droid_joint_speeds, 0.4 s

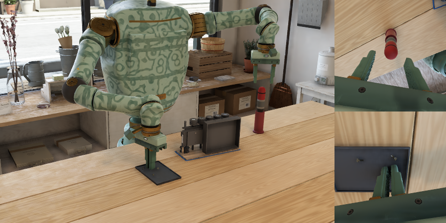R joints 55 42 -61 90 92 -106 -28, 498 -263 15, 0 0 -100, -98 -22 0, 6. L joints 120 63 -111 113 129 -102 39, 450 315 230, 0 1 -100, -65 -76 -1, 56. Torso joints 296. Base. Camera 1655 -979 680, -78 53 -32, 56 83 1

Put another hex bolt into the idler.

[0.02, 0.01, 0.00, 0.02, 0.03, -0.02, 0.02, 1.00, 0.00, 0.00, 0.00, 0.00, 0.00, 0.00, 0.00, 0.49, 0.000, 0.000, 0.000, 0.000]
